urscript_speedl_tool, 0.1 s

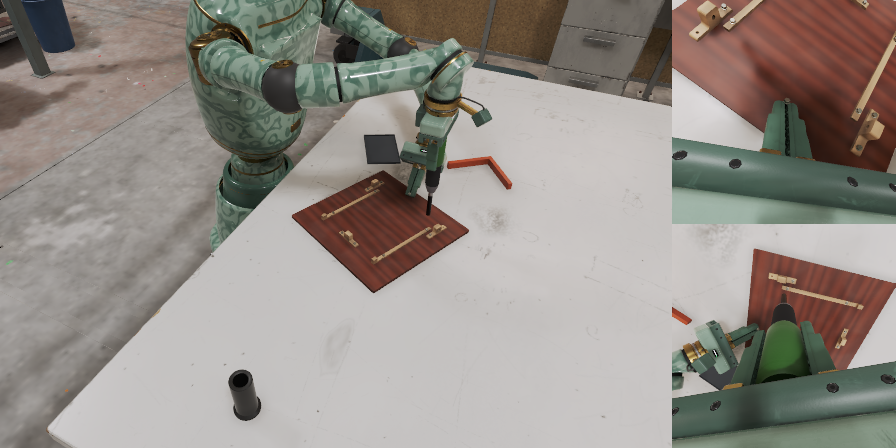R 210 568 824, 6 100 7, -44 9 -89, 36. L 198 769 960, -33 69 -64, -89 -1 45, 2. Base. Camera 792, 0 68 74, 100 0 0

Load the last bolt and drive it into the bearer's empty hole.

speedl(in_tool([-0.142, -0.028, -0.060, 0.69, 0.01, 0.02]), a=5) # right
rq_move(253) # right
speedl(in_tool([0.020, 0.000, -0.021, -0.02, 0.19, -0.02]), a=5) # left
rq_move(255) # left
set_base([0.000, 0.000, 0.00])
